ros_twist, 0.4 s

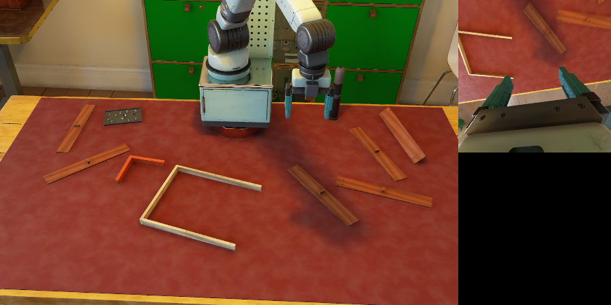R 446 209 375, 0 1 -100, 0 100 1, 94. Camera 1525 58 1129, -77 -4 -64, -5 100 -1

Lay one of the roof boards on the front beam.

twist: {linear: {x: -0.011, y: 0.014, z: -0.035}, angular: {x: 0.00, y: 0.00, z: -0.02}}
gripper: {position: 0.054}
